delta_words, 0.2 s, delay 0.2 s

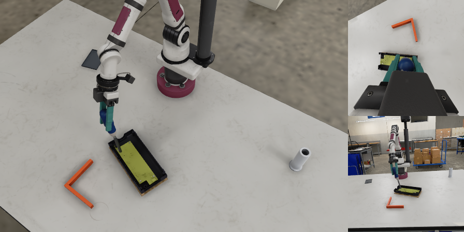R -228 882 572, -16 91 -39, -57 24 79, 35. Camera 1086, 0 83 56, 100 0 0

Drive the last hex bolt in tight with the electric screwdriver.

R right 59 up 6 near 70 tipaway 6 tipleft 4 close 34
